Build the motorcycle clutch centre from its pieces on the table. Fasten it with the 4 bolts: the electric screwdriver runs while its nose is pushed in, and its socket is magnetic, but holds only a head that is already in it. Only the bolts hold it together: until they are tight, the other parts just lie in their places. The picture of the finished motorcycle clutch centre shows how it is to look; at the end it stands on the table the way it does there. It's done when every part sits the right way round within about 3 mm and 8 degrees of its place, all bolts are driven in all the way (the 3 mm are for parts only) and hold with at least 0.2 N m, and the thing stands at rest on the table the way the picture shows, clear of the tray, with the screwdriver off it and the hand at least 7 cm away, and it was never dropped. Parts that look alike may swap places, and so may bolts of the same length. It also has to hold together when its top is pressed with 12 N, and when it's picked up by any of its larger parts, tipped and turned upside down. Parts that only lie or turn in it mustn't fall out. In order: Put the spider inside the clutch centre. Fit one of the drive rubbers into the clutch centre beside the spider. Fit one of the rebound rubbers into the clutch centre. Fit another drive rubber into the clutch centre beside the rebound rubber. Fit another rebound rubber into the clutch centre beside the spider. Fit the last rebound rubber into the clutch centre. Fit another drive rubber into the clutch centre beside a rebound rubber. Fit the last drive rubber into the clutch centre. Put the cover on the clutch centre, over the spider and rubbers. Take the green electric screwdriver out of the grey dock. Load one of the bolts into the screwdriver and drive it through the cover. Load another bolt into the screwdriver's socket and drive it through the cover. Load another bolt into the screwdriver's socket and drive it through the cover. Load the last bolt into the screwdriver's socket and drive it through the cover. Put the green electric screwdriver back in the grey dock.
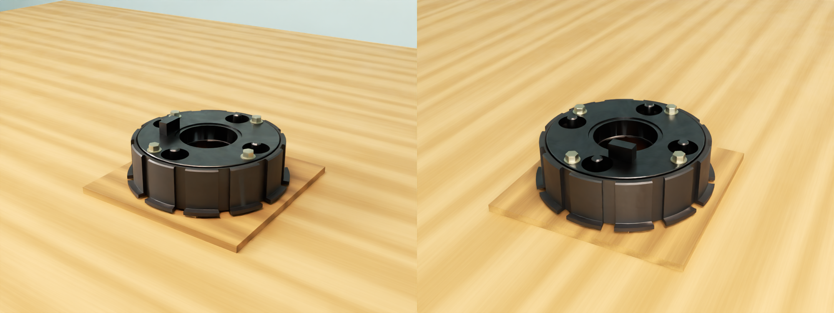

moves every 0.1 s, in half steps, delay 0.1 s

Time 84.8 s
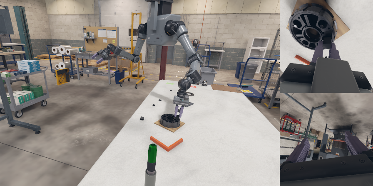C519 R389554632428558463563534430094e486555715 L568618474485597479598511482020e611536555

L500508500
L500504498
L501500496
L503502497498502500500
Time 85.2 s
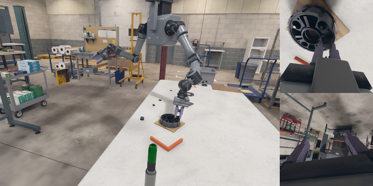C519 R389554633428558463563534430094e486555715 L568620474485597480598511482020e610536555

L503502497497502497500
L500504498489500495500
L500504500483498492500
L500504502480498491500
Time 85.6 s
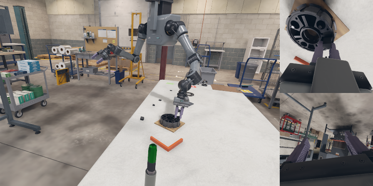C519 R389554633428558463563534430094e486555715 L568620474487596477598509481020e611536556

L500504502483500494500
L500506502491500496500
L500504502496500499500
L500502502498500500500
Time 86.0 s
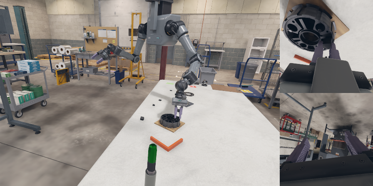C519 R389554633428558463563534430094e486555715 L568621474492593465598501481020e616537561

hold
hold
hold
hold
hold
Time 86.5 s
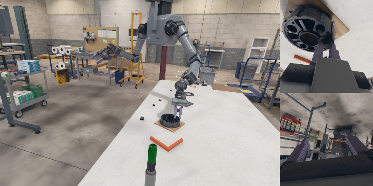C519 R389554633428558463563534430094e486555715 L568621475492593465598501481020e616537561

hold
L500500500500500500514
L500500500500500500506
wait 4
L500500500502500500500
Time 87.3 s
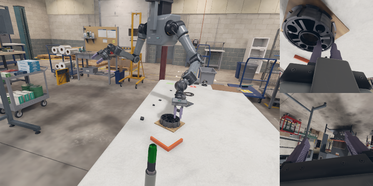C519 R389554633428558463563534430094e486555715 L568621475492593465598501481026e616537561

L500500500507500497500
L500498500513500497500e473502483
L502496500524500495500
L501496502530500495500
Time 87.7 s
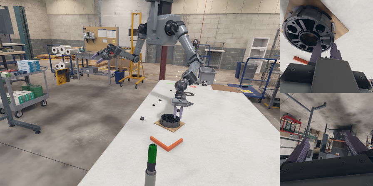C519 R389554633428558463563534430094e486555715 L568621475493596472598501481026e611537557

L500492500530500493500
L501492502530502493500
L501494502526502496500
L499496504517500496474
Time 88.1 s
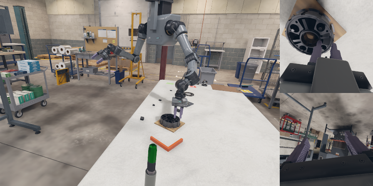C519 R389554633427558463563534430094e486555715 L568620475498600494598501480026e599532546

L499498504509500496500
hold
L502504500
hold
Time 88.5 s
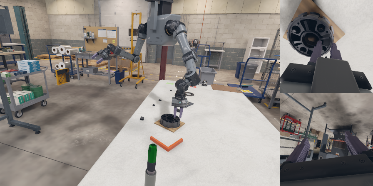C519 R389554633428558463563534430094e486555715 L568620476500600500598500480015e596531543

L500506500
L500508500
L500510500
L500510500
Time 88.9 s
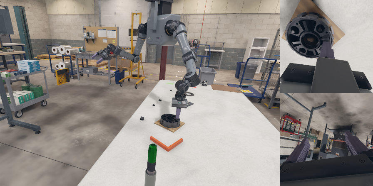C519 R389554633428558463563534430094e486555715 L568621476500600500598500480000e595531543

L500510500
L500510500
L500510500
L500510500
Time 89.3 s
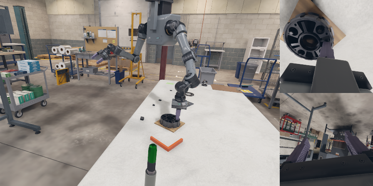C519 R389554633428558463563534430094e486555715 L568623476499600500598501480000e595531543

L500508500
L500506500
hold
hold
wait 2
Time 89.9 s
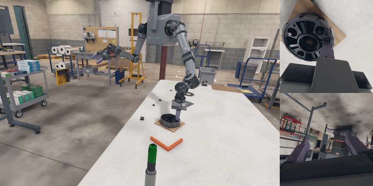C519 R389555633428558463563534430094e486555715 L568624476499600500598501480000e595531543

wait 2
L500504500
L500500500
L500492500
L500482500500500500540
L500470498500500500540
L500462498500500500540
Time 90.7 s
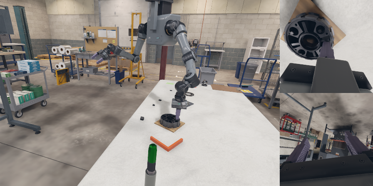C519 R389554633428558463563534430094e486555715 L568621476499600500598501480000e596531543

L500458498500500500540
L500458500500500500540e504500499
L500460500502500500540
L500468502502500500534
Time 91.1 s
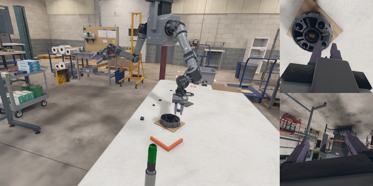C519 R389554633428558463563534430094e486555715 L568611476499600500598501480041e598530543

L498476500
L500484500
L500492500
hold
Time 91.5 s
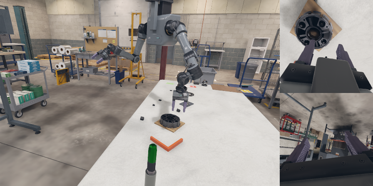C519 R389554633428558463563534430094e486555715 L568607476499600500598501480060e598529542

hold
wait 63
B497500500
B489501500
B478503500
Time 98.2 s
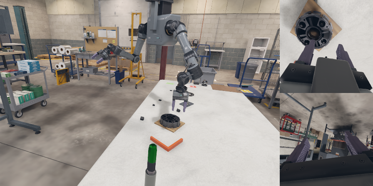C519 R390554633427558463563534430094e488555716 L569607476499600500598501480060e599529543

B466505501
B455506501
B447507501
B441507500
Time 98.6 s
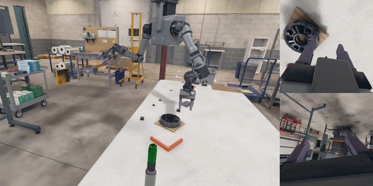C519 R404554640428558463563534431094e499555721 L583607483499600500598501481060e611529549

B438508500
B437508501
B437508501
B440507501
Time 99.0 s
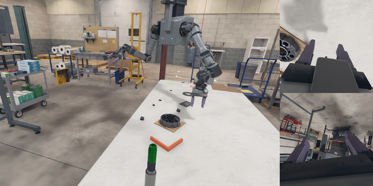C519 R429554653428558463563534431094e522555734 L609608496499600500598501481060e635529561

B446507501
B454506501
B464504500
B474503500
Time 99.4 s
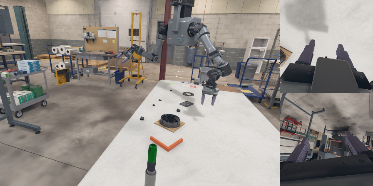C519 R451555664428558463564534431094e547555746 L631608508499600500598501481060e660529575

B486502500
hold
hold
hold
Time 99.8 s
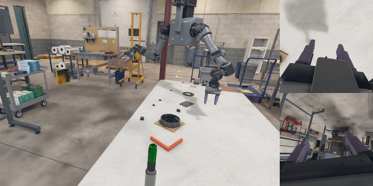C519 R454554665428558462563534431094e550555748 L634607509499600500598501481060e663529576

hold
hold
hold
hold
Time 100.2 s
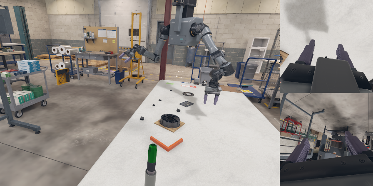C519 R454554665428558463564534431094e550555748 L634608509499600500598501481060e663529576

hold
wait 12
L500500502
L497502503499496498500
L494502507497492495496
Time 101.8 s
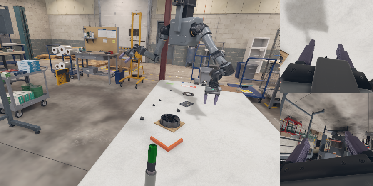C519 R454554665428558463564534431094e550555748 L634608510499600500598501481060e663529576

L493502511494488492500
L490504516490482489500
L482506523489476487506
L477506529487474487500
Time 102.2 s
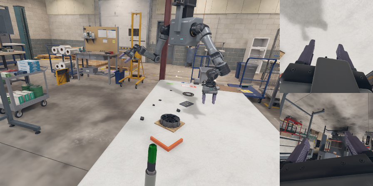C519 R454554665428558463564534431094e550555748 L631608513508599494600492496056e663534581

L473508537484472488500
L468512546484470490500e483544547
L464514555485470494500e474554566
L460516563484470498500e474558582
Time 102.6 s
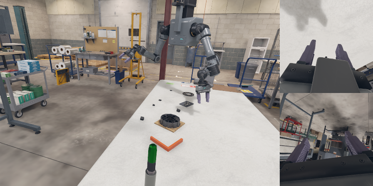C519 R454555665428558463564534431094e550555748 L626610521517598485598486516056e661540587

L461520567484472498500e488552592
L462522573484472500500
L461522579485472505500
L462520583486472507500
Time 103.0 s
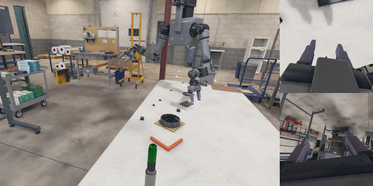C519 R454554665428558463564534431094e550555748 L617614537520595478591490539056e659551606

L463518588490474508500
L464518590491474510500
L466516591491474512500
L470512590493476511500
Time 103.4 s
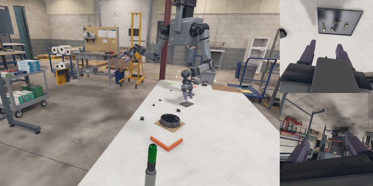C519 R454554665428558463564534431094e550555748 L609618556519595474582499558056e665553616

L471510594495476511500
L471508598497474514500
L477506597499474514500
L481504596499474514500
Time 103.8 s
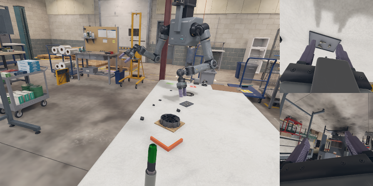C519 R454554665428558463564534431094e550555748 L602620580515595474566510574056e673552623

L481502596501474513500
L483500597503474513500
L482498601503472513500
L487496600504472511500
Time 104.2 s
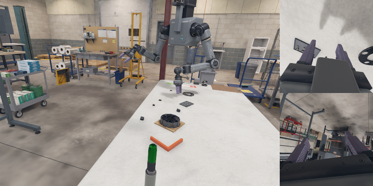C519 R454554665428558463564534431094e550555748 L599620602510597477548515586056e678550625

L487492598505472512500
L489492598507472512500
L491492599507470512500
L495490600510468511500
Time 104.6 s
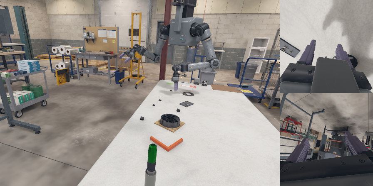C519 R454554665428558463564534431094e550555748 L596619621507598483530515594056e680549625

L497488598510468509500
L500486597512470509500
L501484589512470509500
L503486581511470507500
